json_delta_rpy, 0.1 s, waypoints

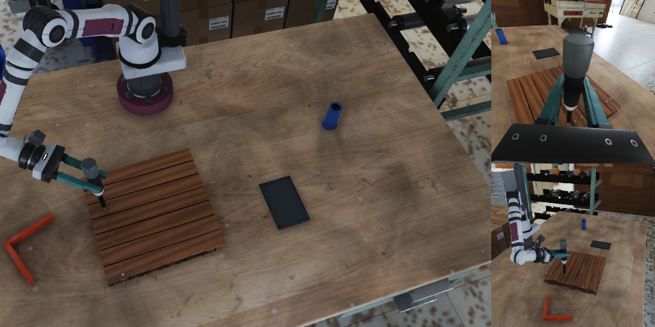R 392 -183 197, 50 81 -31, 85 -53 0, 29. Camera 1003 -117 1210, -47 24 -85, 32 94 8

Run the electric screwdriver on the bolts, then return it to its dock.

{"arm": {"position": {"x": 1.7, "y": -1.0, "z": -4.4}, "rotation": {"roll": 0.0, "pitch": -0.1, "yaw": -10.5}, "grip": 0.00}}
